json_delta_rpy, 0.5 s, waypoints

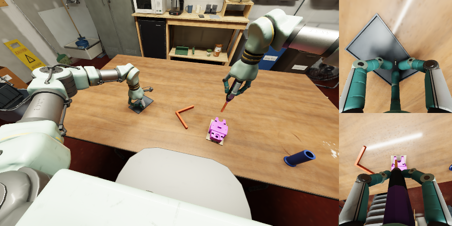R 543 -171 223, 0 0 -100, -70 -72 0, 26, tips 0 -19 145, 20 11 145, -17 10 145. L 558 321 12, 0 0 -100, -53 -85 0, 16, tips 0 15 132, 14 -8 132, -14 -8 132. Base. Camera 102 17 565, 61 14 -78, 22 -98 0

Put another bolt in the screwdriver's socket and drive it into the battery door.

{"right": {"position": {"x": 0.0, "y": -0.1, "z": 1.1}, "grip": 0.08, "thumb": {"thumb_x": 2.0, "thumb_y": 24.0, "thumb_z": -13.0}, "index": {"index_x": -34.0, "index_y": -21.9, "index_z": -28.0}, "middle": {"middle_x": 27.1, "middle_y": -12.0, "middle_z": -17.0}}, "left": {"position": {"x": 0.6, "y": 0.5, "z": -12.2}, "rotation": {"roll": 0.0, "pitch": -0.1, "yaw": 0.0}, "thumb": {"thumb_x": 0.0, "thumb_y": 0.0, "thumb_z": 0.1}, "index": {"index_x": 0.1, "index_y": 0.0, "index_z": -0.1}, "middle": {"middle_x": 0.1, "middle_y": 0.1, "middle_z": -0.2}}, "base": {"forward": 0.0, "left": -0.1, "turn_left": 0.0}}
